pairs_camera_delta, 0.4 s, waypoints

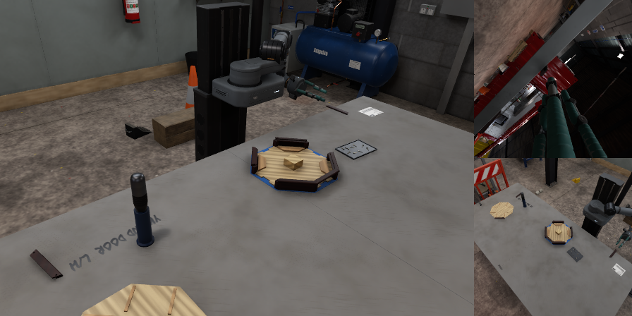R 434 -316 1841, 65 43 -63, 76 -33 56, 36. Base. Camera 715, 4 -85 -52

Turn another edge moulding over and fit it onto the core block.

position x=+11 y=+41 z=+5 rotation rx=-1.8 ry=-0.2 rz=-0.1 grip=-2 | base forward=+0 left=+0 turn_left=+0.0
